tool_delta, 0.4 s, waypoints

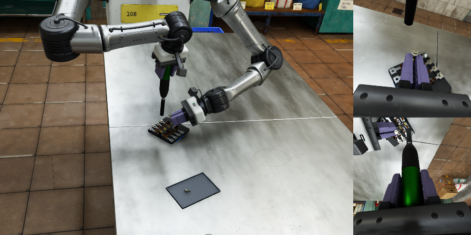R 13 575 1057, -15 96 24, -85 0 -52, 31. L 60 786 1086, -89 36 -29, -31 0 95, 4. Base. Camera 867, 5 58 81, 100 -9 0

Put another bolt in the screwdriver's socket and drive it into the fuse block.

R548516449500502500469 L529434526477496510496 B500500500
